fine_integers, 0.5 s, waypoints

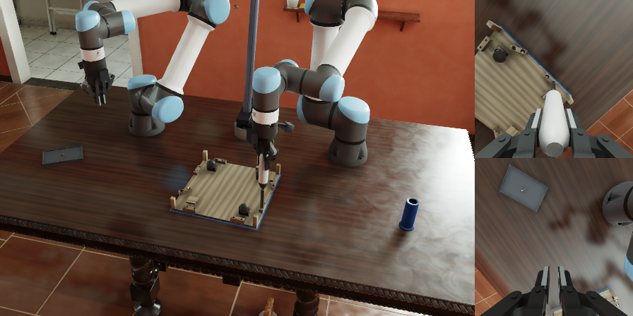R 338 -450 276, 0 0 -100, -87 50 0, 11. L 486 169 215, -1 0 -100, 75 66 0, 30. Camera 1724 401 1075, -80 -20 -56, -25 97 1
33759,-44968,27604,-15678,27181,-33,1130,48600,16915,21467,-12881,-28568,-30,2953

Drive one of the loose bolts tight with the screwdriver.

33763,-44971,27606,-15699,27184,46,1130,48599,16925,20491,-12883,-28576,93,1975
